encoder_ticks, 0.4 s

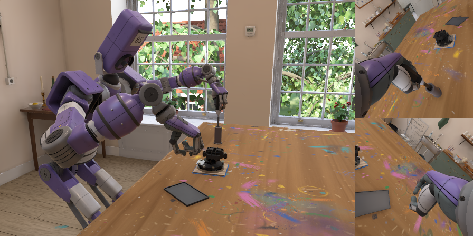R joints 86 58 -29 106 66 -86 17, 561 -288 943, 1 1 -100, 96 26 1, 0, tips 18 36 107, 18 58 108, 6 43 74, -10 40 66. L joints 89 81 -36 88 106 -77 -37, 506 432 963, 5 0 -100, -76 65 -4, 20, tips 15 -29 124, 24 -67 125, 6 -63 125, -10 -43 56. Torso joints 316. Base. Camera 816 -1068 1256, -34 91 -22, 94 34 -1
3030,2708,1717,3258,2801,1075,2236,0,18,36,107,18,58,108,6,43,74,-10,40,66,3058,2968,1640,3047,3250,1175,1630,20,15,-29,124,24,-67,125,6,-63,125,-10,-43,56,316,0,0,2048

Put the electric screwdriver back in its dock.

3030,2708,1717,3258,2801,1075,2236,0,18,36,107,18,58,108,7,43,75,-10,40,66,2966,2996,1616,3072,3280,1284,1593,5,19,-58,113,21,-47,118,6,-53,121,-10,-43,56,316,0,0,2048
